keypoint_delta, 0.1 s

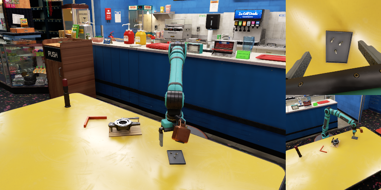R 148 590 993, 0 100 -1, 96 0 29, 110. Base. Camera 1424, 0 33 95, 100 0 0

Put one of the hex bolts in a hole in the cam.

R504507498502500494498500504 B500500500
